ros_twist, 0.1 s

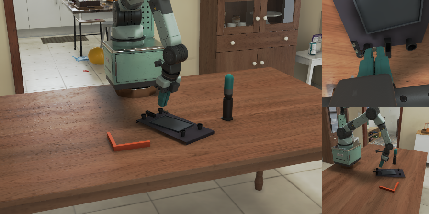R 385 7 76, -29 -14 -95, 44 -90 0, 6. Camera 1975 -529 685, -89 30 -35, 32 95 -1

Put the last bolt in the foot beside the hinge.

twist: {linear: {x: -0.057, y: -0.007, z: 0.004}, angular: {x: 0.30, y: -0.50, z: 0.34}}
gripper: {position: 0.000}
